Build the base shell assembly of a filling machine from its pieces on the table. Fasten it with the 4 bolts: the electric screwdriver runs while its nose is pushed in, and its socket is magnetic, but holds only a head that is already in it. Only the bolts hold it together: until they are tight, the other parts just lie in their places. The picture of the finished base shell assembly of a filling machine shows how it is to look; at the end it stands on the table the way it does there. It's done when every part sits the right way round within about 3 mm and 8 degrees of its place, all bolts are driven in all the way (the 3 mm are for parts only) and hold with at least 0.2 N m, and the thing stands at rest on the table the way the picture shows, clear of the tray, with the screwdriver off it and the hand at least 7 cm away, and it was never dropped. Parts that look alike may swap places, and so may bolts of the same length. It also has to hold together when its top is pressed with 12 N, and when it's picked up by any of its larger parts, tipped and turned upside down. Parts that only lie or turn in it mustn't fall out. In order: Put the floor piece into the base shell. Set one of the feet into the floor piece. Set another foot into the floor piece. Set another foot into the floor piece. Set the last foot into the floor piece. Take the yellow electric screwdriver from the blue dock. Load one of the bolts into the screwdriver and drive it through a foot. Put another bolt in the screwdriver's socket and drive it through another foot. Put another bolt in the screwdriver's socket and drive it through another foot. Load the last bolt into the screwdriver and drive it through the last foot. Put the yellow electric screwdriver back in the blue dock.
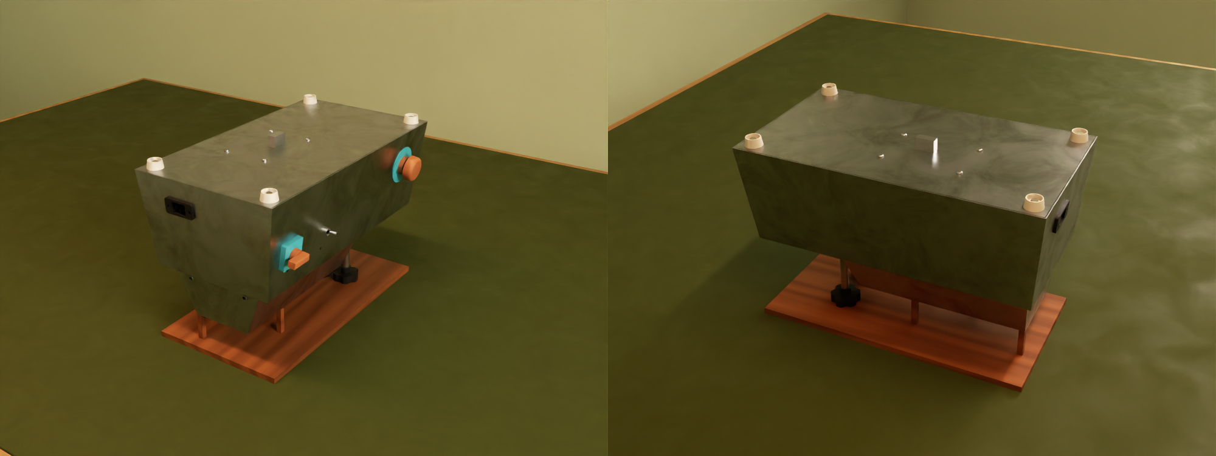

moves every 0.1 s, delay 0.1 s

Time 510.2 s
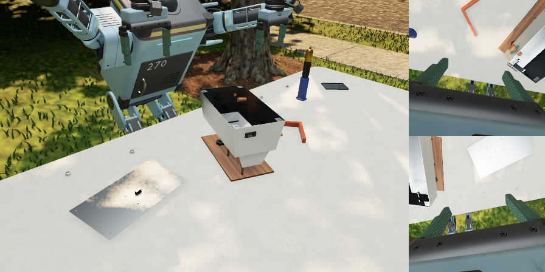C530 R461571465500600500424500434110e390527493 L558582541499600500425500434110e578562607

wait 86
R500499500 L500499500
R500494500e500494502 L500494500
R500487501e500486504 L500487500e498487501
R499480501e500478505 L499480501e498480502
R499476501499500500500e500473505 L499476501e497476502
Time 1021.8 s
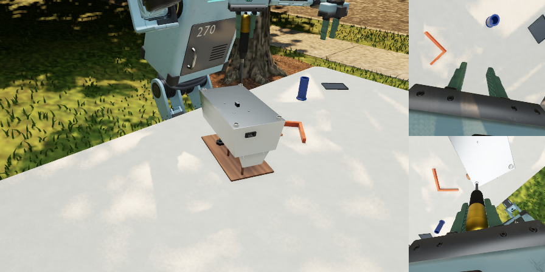C530 R532568520500600501401500490031e470528476 L620581574499600501586501551040e631552645

R500501500
R500501500
R500501500
R500501500
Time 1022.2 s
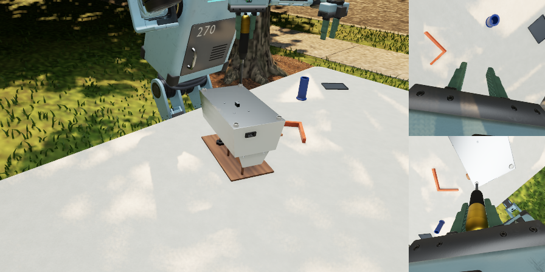C530 R532569520500600501401500490031e470528476 L620581574499600501586501551040e631552645

R499501500
R499501500
R500501500
R500502500
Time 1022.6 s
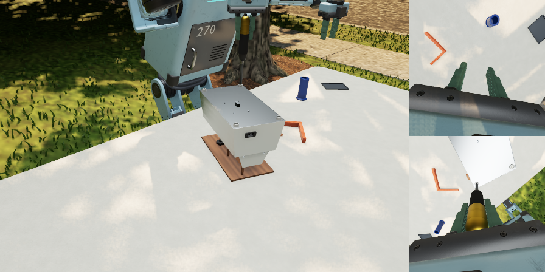C530 R532570520500600501401500490031e469529476 L620581574499600501586501551040e631552645

R500499500
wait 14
R500500500
R500503500
R500506500
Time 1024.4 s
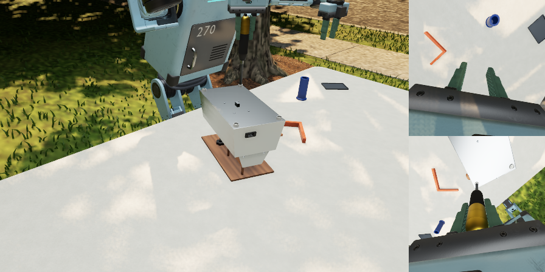C530 R532570520500600501401500490031e470529476 L620581574499600501586501551040e631552645

R500507500
hold
R500505500
hold
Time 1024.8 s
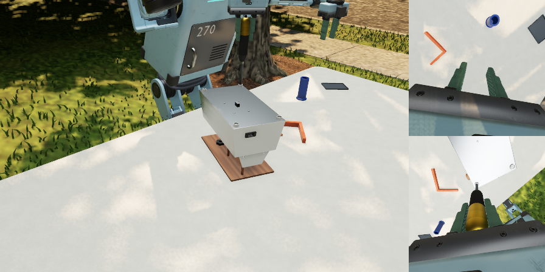C530 R532571520500600501401500490031e470529476 L620581574499600501586501551040e631552645

R499505500
R499506499
hold
hold
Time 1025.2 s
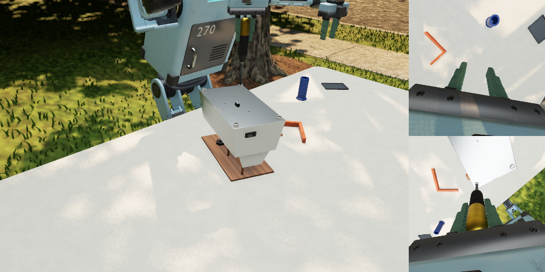C530 R532571520500600501401500490031e469530476 L620581574499600501586501551040e631552645

R500506500
hold
hold
hold
